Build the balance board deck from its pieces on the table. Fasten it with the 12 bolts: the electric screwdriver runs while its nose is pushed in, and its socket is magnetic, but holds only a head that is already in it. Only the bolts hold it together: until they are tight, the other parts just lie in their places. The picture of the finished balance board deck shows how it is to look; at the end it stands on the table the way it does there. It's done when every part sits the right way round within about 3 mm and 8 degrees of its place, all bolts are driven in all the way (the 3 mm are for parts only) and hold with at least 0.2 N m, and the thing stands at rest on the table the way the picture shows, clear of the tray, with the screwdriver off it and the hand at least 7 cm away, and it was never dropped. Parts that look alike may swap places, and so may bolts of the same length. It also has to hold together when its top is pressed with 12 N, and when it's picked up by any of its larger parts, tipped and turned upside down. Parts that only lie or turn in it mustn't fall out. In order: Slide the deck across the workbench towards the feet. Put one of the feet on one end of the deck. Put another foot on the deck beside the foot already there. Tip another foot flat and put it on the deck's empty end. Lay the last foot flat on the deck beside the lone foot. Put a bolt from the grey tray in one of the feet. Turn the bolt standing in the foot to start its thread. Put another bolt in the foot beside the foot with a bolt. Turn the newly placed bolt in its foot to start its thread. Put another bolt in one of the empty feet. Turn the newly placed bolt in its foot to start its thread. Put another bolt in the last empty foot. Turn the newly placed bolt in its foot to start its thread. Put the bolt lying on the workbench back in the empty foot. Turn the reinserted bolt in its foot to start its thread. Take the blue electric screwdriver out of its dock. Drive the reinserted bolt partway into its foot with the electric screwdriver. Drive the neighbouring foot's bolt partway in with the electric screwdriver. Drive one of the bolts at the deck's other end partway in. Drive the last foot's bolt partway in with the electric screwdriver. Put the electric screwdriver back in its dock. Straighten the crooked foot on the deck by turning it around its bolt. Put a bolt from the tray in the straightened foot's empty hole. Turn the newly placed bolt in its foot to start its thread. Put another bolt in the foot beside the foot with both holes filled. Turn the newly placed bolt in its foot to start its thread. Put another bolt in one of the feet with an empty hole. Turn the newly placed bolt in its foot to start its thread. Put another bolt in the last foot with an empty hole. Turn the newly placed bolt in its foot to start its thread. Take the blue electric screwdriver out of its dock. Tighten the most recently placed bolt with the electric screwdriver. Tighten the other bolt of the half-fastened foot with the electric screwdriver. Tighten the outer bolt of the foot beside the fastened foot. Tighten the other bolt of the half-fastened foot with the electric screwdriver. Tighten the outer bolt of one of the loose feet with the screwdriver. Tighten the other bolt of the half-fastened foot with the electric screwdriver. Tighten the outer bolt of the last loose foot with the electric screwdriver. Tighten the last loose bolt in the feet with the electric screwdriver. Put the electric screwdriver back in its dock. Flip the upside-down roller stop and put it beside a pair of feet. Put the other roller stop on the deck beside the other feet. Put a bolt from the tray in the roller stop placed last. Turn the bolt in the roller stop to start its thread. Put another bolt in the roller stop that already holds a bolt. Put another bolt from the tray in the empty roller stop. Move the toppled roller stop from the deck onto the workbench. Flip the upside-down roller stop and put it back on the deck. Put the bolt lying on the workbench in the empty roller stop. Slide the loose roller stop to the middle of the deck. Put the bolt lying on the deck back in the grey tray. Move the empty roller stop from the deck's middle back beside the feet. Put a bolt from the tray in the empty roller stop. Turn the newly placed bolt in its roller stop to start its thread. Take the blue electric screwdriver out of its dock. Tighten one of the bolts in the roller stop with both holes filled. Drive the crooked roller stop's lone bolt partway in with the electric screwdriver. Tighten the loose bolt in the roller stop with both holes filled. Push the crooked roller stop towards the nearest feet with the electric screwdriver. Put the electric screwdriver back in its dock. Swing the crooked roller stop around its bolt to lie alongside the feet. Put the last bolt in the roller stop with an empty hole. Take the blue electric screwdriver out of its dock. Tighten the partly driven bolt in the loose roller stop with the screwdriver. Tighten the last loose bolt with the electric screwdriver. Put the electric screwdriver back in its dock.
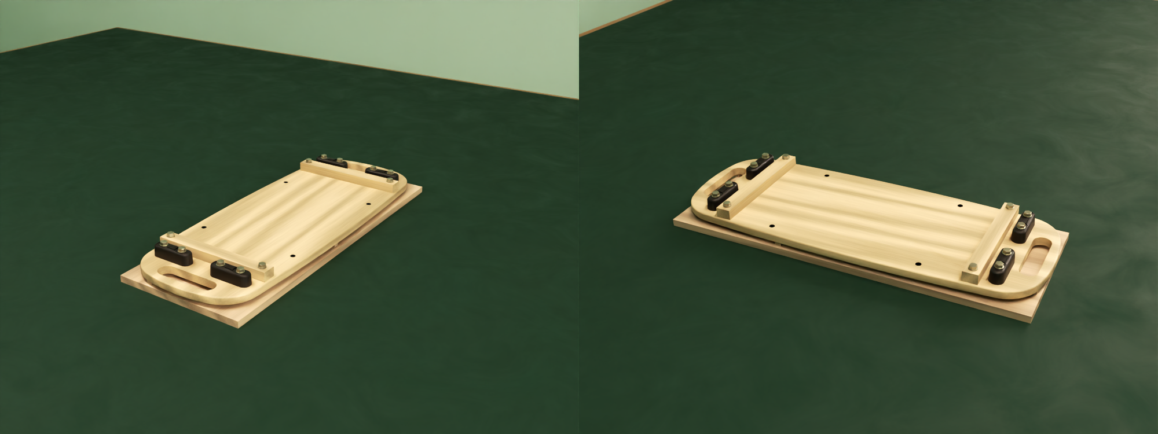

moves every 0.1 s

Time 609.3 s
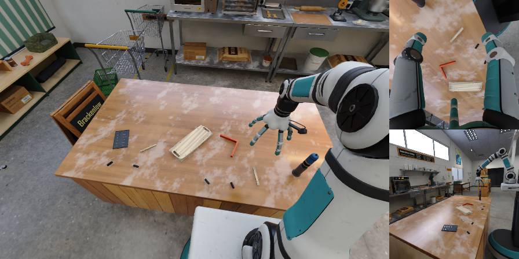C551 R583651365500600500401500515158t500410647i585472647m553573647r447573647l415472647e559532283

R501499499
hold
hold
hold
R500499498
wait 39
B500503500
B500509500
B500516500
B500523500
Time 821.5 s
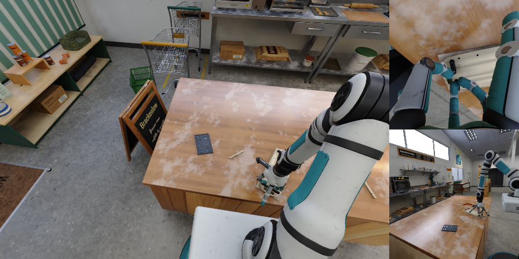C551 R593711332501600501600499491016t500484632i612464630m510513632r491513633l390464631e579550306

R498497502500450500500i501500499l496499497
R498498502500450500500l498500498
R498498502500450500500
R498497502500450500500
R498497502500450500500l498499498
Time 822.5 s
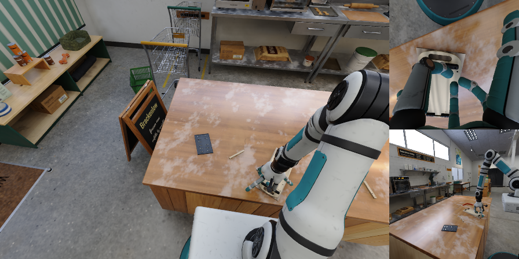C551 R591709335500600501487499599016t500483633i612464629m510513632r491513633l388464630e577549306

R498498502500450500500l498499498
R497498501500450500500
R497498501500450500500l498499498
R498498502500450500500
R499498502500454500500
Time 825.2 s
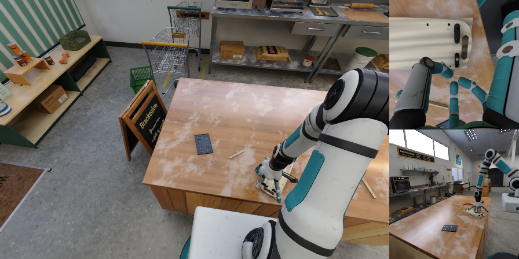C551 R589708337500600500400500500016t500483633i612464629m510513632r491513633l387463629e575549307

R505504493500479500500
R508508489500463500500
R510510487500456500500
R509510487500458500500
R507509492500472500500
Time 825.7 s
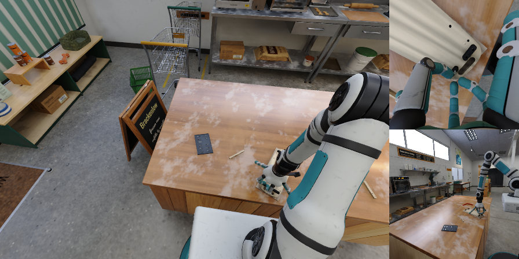C551 R593712332500600500421500439016t500484633i612464629m510513632r491513633l387463629e579551307

R503507496500487500500
R501504499
hold
hold
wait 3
R500501499
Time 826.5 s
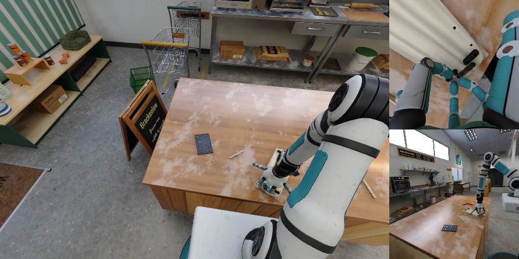C551 R594714332500600500425500434016t500484633i612464629m510513632r491513633l387463629e581553309

R500503499501500500500
R500504499
R500503499
hold
hold
Rt500503500m499499500r501498500
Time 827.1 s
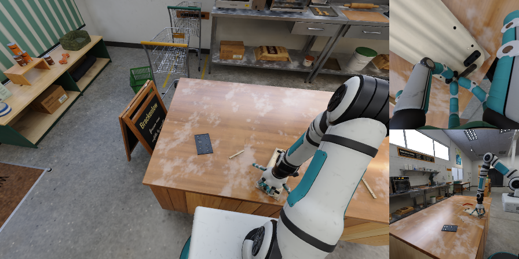C551 R594716332500600500425500434016t500484633i612464629m510513632r491513633l387463629e582554310

Rt500505500m497497500r503496500
Rt500505500
Rt500505500m497496500r503496500
Rt500505500m497496500r503496500
Rt500505500m497496500r503496500
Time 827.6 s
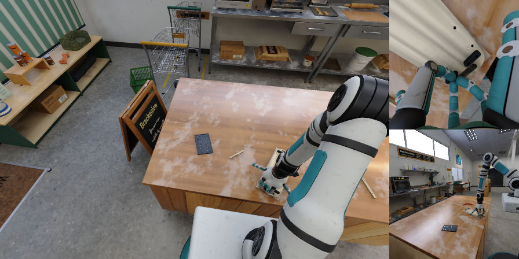C551 R594716332500600500425500434004t500491633i612464629m507509633r494508634l387463629e582554310

Rt500500499m497496500r501500500
Rt500502498m499499499r501498498
Ri498501502r502498497l502501502
Ri497501503l503501503
R500500499l503501503
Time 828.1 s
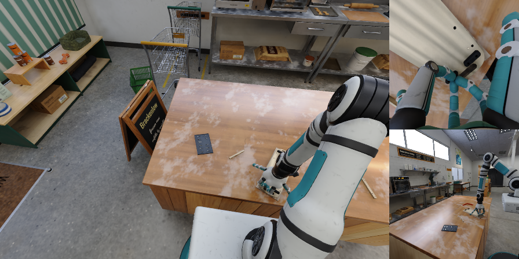C551 R594716332500600500425500434003t500492633i611464631m506508633r494508633l389464631e582554310

Ri496501503r501498499l503501502
Ri496501504
Rl501500501
R500500499500504500500l503501502
R499500499500523500500i500500499r501498498
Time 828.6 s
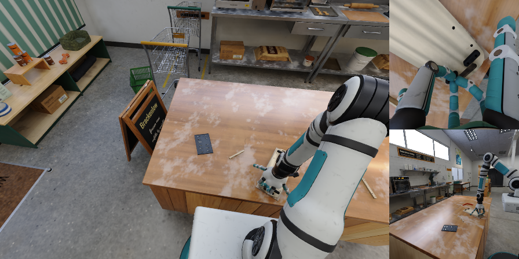C551 R594716332500600500423500436003t500492633i607465634m506508633r494508633l391465633e582554310

R499500500500542500500l502501502
R500500500500550500500l501500501
R500500499500551500500i503499497
R500500499500551500500l501500500
R500500499500551500500r501498499
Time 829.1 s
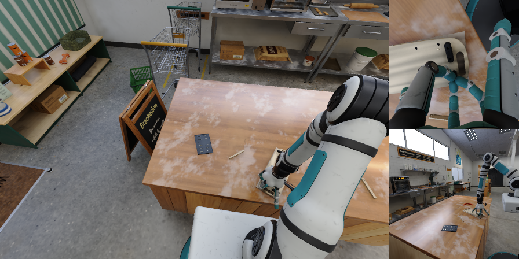C551 R594716332500600500404500527003t500492633i604466637m506508633r494508633l395466636e581554310

R500500499500551500500
R500500499500551500500
R500500499500551500500
R500500499500551500500l500500501
R500500499500551500500
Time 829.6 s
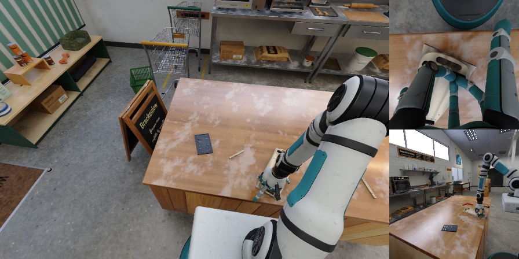C551 R594716332500600500467500594003t500492633i604466637m506508633r494508633l393465634e581554310

R500500499500552500500m499499499
R500500499500553500500l499500499
R500500499500553500500l498500498
R500500499500554500500
R500500499500554500500
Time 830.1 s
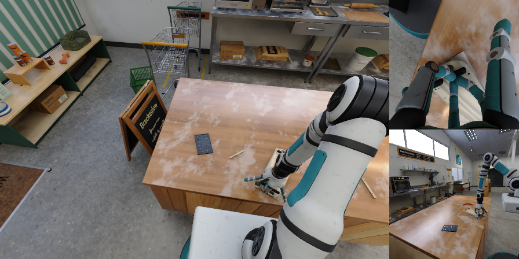C551 R594716331500600500561500579003t500492633i604466637m507508633r494508633l395466636e581554310

R499500499500553500500
R499500499500553500500
R499500499500554500500
R500500499500554500500
R500500499500553500500
